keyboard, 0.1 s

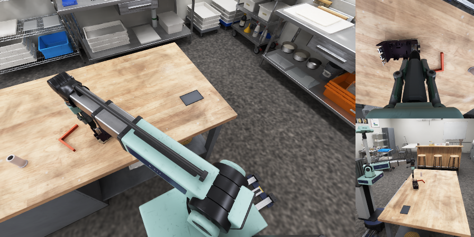R -441 672 474, 0 100 -1, -68 -1 -74, 29. Base. Camera 899, 0 82 58, 100 0 0

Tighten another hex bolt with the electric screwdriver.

> f1 x29
